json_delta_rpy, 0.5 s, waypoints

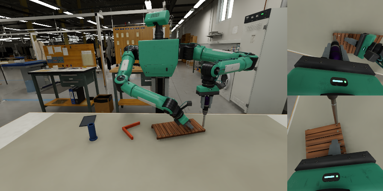R 534 241 37, -24 63 -74, 93 36 0, 0. L 523 314 175, 0 0 -100, 28 -96 0, 29. Base. Camera 1316 118 515, -92 -20 -33, -19 98 -4

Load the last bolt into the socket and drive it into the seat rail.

{"right": {"position": {"x": -1.2, "y": 0.2, "z": -5.0}, "rotation": {"roll": -0.3, "pitch": 0.1, "yaw": 0.0}, "grip": 0.01}, "left": {"position": {"x": -0.4, "y": -0.4, "z": -3.1}, "grip": 0.00}, "base": {"forward": 0.0, "left": 0.1, "turn_left": 0.0}}
